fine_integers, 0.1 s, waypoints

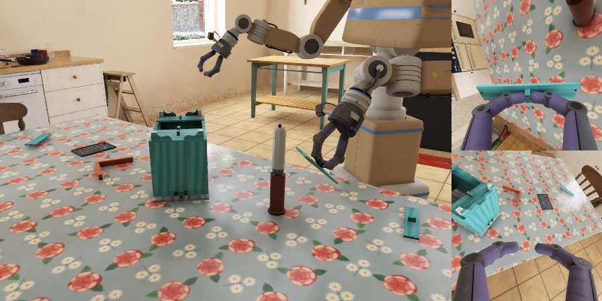R 595 -290 299, 67 4 -74, 32 -92 24, 24, tips 0 -20 130, 0 20 130. L 433 435 192, 58 26 -78, -67 -39 -63, 3, tips 0 12 129, 0 -8 130. Base. Camera 759 1133 494, -16 -93 -33, -98 18 -1
59536,-28967,29867,27694,5995,10714,2372,0,-2016,13027,0,2016,13022,43258,43490,19239,-21804,12926,-5185,303,0,1169,12940,0,-794,13004,0,0,0

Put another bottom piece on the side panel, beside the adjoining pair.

59544,-29012,29846,27776,6020,10529,2388,0,-2011,13029,0,2077,13024,48179,40379,24966,-23351,10931,-7739,0,0,824,12715,0,-103,12676,-16,18,-14
